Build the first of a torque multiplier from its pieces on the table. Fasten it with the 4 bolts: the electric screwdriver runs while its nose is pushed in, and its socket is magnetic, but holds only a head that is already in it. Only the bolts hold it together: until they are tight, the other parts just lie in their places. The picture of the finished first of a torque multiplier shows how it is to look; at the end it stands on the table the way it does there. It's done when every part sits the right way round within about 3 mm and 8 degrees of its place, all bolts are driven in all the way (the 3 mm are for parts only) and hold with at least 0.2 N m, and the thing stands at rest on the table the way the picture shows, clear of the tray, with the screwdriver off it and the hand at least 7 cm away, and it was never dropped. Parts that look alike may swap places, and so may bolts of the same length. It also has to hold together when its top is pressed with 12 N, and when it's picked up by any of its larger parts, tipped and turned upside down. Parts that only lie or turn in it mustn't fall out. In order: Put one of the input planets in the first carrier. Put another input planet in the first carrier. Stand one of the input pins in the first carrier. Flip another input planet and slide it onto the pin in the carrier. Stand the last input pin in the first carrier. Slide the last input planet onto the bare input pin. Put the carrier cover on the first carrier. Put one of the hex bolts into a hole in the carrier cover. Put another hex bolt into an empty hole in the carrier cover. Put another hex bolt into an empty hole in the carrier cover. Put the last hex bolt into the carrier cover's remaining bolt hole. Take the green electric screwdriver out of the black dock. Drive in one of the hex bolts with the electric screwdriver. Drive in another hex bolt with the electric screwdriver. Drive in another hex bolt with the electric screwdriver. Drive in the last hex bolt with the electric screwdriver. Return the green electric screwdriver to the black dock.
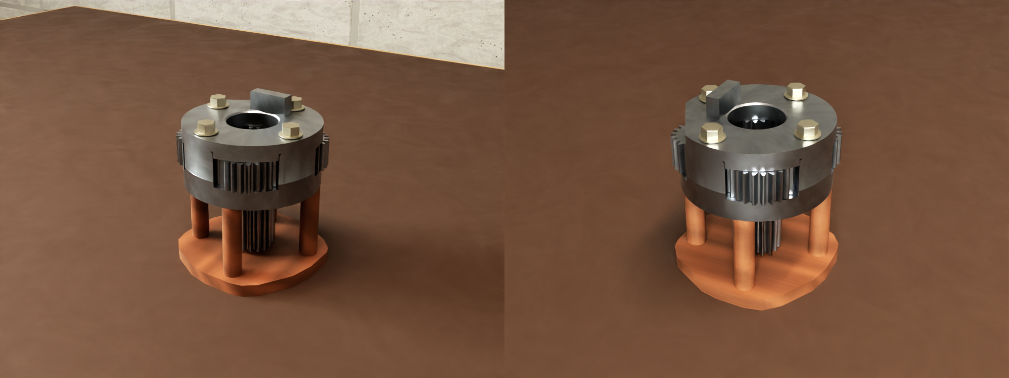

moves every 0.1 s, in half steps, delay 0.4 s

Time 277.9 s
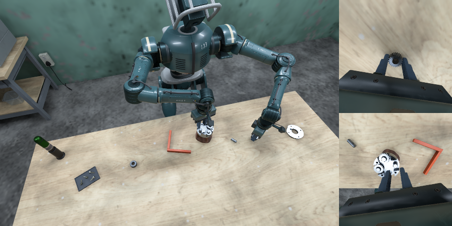C553 R534693373500600499409500457025e460630376 L612726371499600499434498425036e643649437

R492486493509500459500e419522513 L470420500497490520500
R492482493511500453500 L448424498495484537500
R492480493512500451500 L433436497493480549500
R493480491512500449500 L427452497495478554500
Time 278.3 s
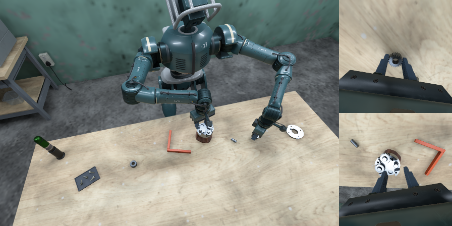C553 R534693372511599501410511458052e452633377 L611720371497600499435497424036e644646438

R491476488510500448500 L427456497497478554500
R489476490510500448500 L426456498500480553500
R488476491512500449500 L428456499502480554500
R489476490512500449500 L430456498503482556500
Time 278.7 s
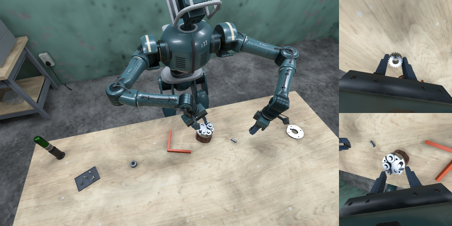C553 R533689370545589509420545460052e433641383 L599704371469595492449476417036e647644444

R489476490510500450500 L432454499505484557500
R487474489510500450500 L432454499507486556500
R487472489510500448500 L432452499507488556500
R493472489512500449500 L432452499507488556500e497536501
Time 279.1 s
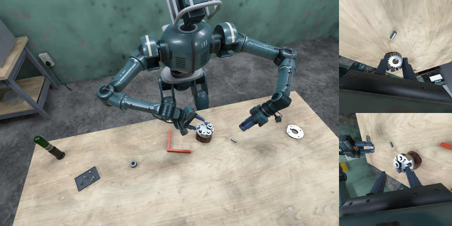C553 R530683368576563516444576465052e420652392 L583694370435574485476461411036e648649448

R508474495511500453500 L430452498509490557500
R533476502509498459500 L424448498512494555500e476572491
R545482506505498468500e542562502 L416454497510498548500e461588486
R538494506504500484500e537552503 L416470491506498536500e451586478
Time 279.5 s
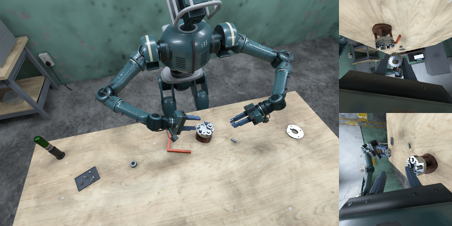C553 R528677366594528519478593472052e415665400 L568683370411541480503461408036e648657449

R526500505 L428480488504498523500e451568476
L450490492502500511500e462546482
L472498494
hold
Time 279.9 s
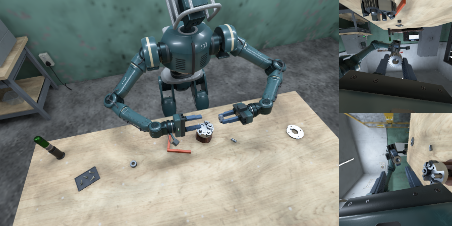C553 R535673366598500521504597478052e423678401 L551673369403507478520473406036e640673446

L498500499
hold
hold
hold
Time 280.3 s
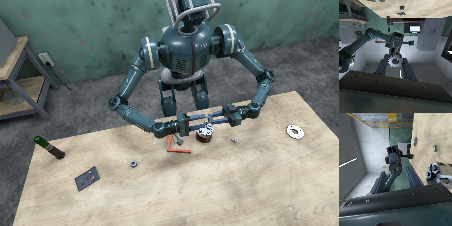C553 R537673366598500520505597478052e424678400 L541671367403500478522476405036e634680443

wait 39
R504498501
R512498502
R520498503501500498500
R526500505
R526500505
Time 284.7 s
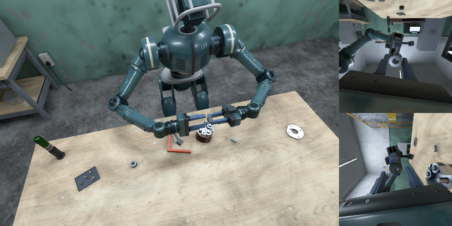C553 R537673366598500520504597478052e424678400 L541671367403500478522476405036e634679443

R520498503
R514500503
hold
hold
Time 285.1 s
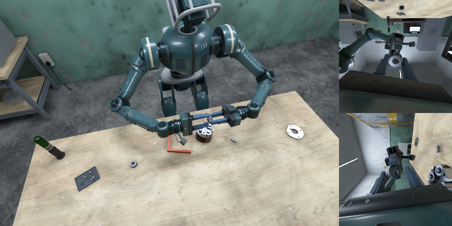C553 R542673367598499520505598479052e427680399 L541671367403500478522476405036e634679443

R500500500500500500460
R500500500500500500460
R500500500500500500460
R500498500500500500460
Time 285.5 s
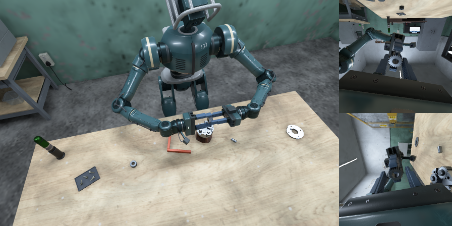C553 R544673368598499520505598479052e428680398 L541671367403500478522476405036e634679443

hold
hold
R500500500
hold
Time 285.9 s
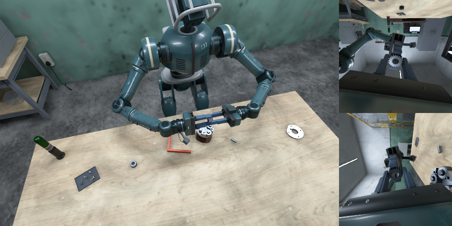C553 R544673368598499520505598479036e428680398 L541671367403500478522476405036e634679443

hold
hold
hold
hold
L500500500500500500514
L500500500500500500510
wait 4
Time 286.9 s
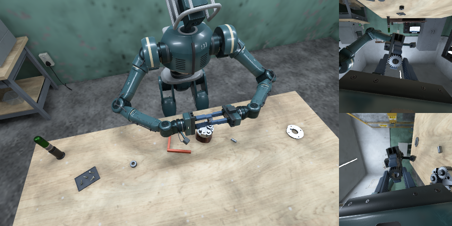C553 R544673368598499520505598479035e428680398 L541671367403500478522476405046e634679443

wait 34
R494500500 L506500502
R482500498 L518500504
R464502493499500504500 L537500509497500497500
R446506491496500511500 L561500514494498493500
R449512494494500523500 L574500519483500483500
R470520500493500538500 L580498521468502465500
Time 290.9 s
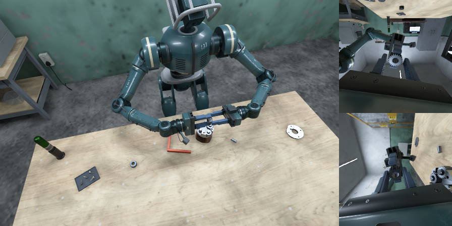C553 R542673367598499520505598478035e427680399 L543671367403500478522476405046e635679444

R492526505492500546500 L577494517457504454500
R503526510489500547500 L569494515455506449500
R507526509488500549500 L563494515453510447500
R507526509490500550500 L563492515453516447500
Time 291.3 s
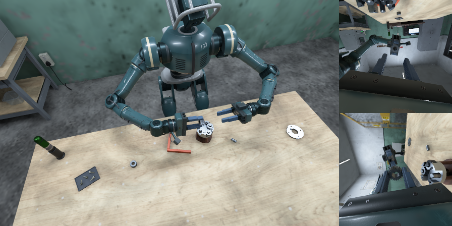C553 R533676366596518520488596474035e419672399 L558671371403511477517460410046e643673452

R507524509490500550500e529442462 L564492517457520448500
R505524508488500549500 L565492515460522447500
R503522510489500547500 L563492515462526448500
R503522510491500548500 L565492515464530448500
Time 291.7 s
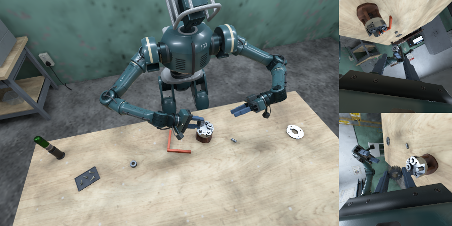C553 R534682368583553517454582467035e421659392 L573670375412540474488429431046e649663457

R504522508491500548500 L565492515466532447500
R502520507488500549500 L565492515469534446500
R499518508488500549500 L565490513472538447500
R501518509489500547500e579456476 L567490514477540447500
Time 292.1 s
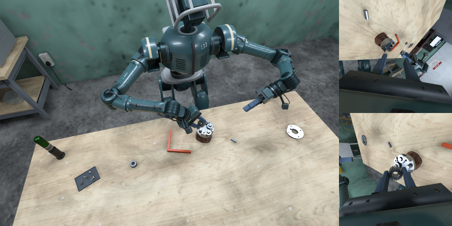C553 R534687370557581511427557461035e431648384 L587668379428565474447425461046e651655460

R502522507490500545500 L569490515479540446500
R500532506491500542500 L567488516481544446500
R500536506493500530500 L563490515486544450500
R501530503497498514500 L559490513491540454500
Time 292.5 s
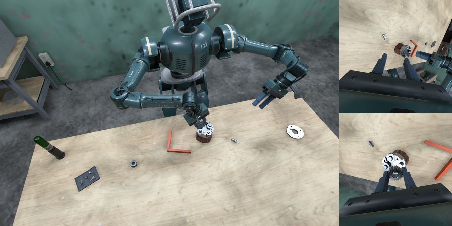C553 R534691372523597504412523458035e447639378 L602667382452584475414450495046e652650460

R499520502 L547490511495532462500
R499510502500500500500 L531492507498522476500
L516498504500512487500
L506500502
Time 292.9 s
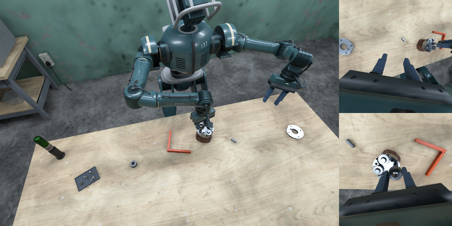C553 R535698373501600499410500457035e460638376 L617665386479595476405487530046e653646461

hold
hold
hold
hold
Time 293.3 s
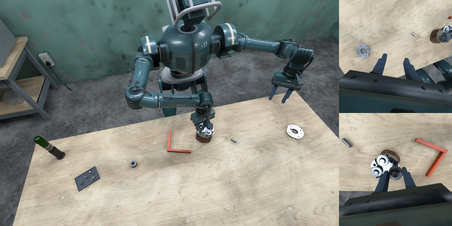C553 R535700373501600499410500457035e460638376 L622664387488597477408499540046e653645461

L500500500
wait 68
R500502500
R501506498
R501510498502500501500
R500510500
R500510500
R500510500
R500512500
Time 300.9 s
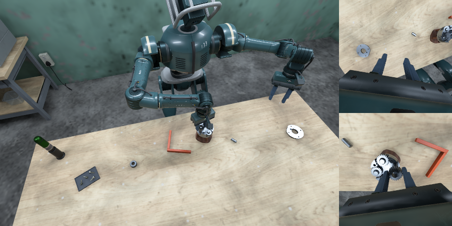C553 R535700373501600499410500457035e460639376 L622664387488597477408498540046e653645461

R500512500
R500510500
R500510500
R500510500
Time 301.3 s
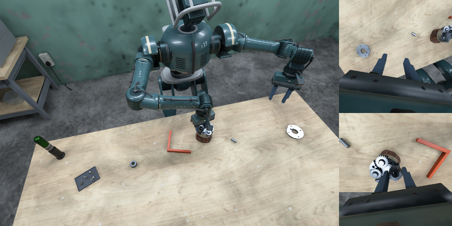C553 R535703373501600500410500457035e460640376 L622664387488597477408498540046e653645461

R500510500
R500510500
R500510500
R500510500
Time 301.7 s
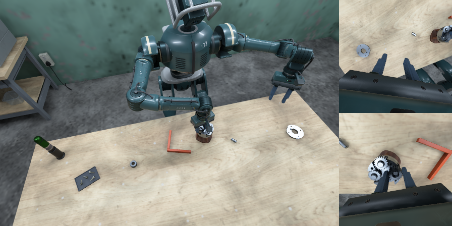C553 R535706373500600500410500457035e460642376 L622664387488597477408498540046e653645461

R500512500
R500510500
hold
hold
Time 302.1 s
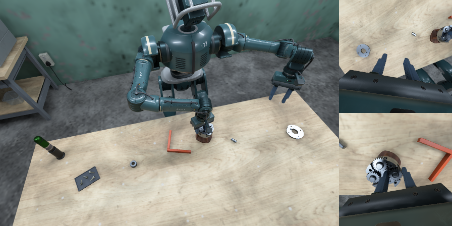C553 R535708373501600500410500457035e461643376 L622664387488597477408498540046e653645461

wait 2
R499504502500500500514
R500502500500500500506
R498498499
R498496499
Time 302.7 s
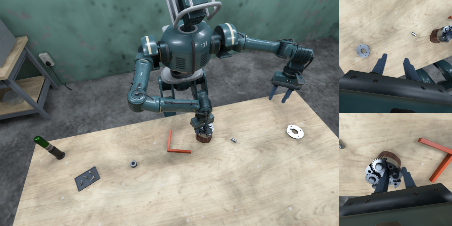C553 R535709373500600499410500457035e461643376 L622664387488597477408498540046e653645461

hold
hold
hold
hold
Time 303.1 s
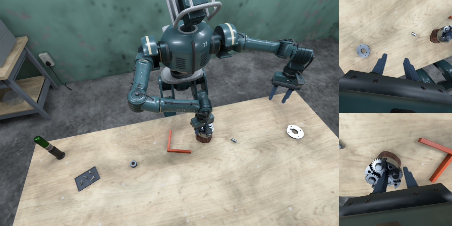C553 R534709373500600499410500457041e460643376 L622664387488597477408498540046e653645461

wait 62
R500494500 L498502499500498500486
R501482498 L493508495500494500500
R501466498 L486518493504486501500
R494442498 L474532488508476503500
R479430492498498499500e476458502 L464542482509468503500
R452436485497492497500 L458548480511462506500
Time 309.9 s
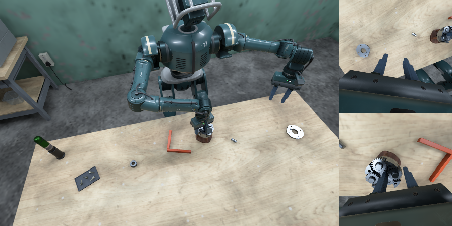C553 R534707373500600499410500457041e460643376 L621665387489597477407498538033e653645460

R427448478496488494500 L456552480511458506500
R415456475494486493500 L455554477511458504500
R410460473493486495500 L456552475510458502500
R410460473493488495500 L457554478510458502500
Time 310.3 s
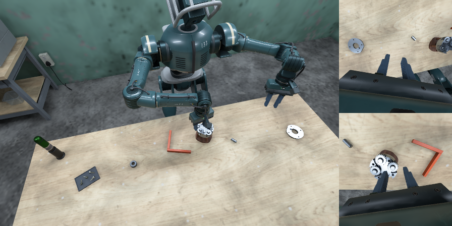C553 R529693371502600498411501455041e454635376 L614673383491598481401493515032e651647454

R410460473494488493500 L456552480509458503500
R410462473494486493500 L457552478509458503500
R410462471491486495500 L455552477508458501500
R411460470491486495500 L455552477509458499500
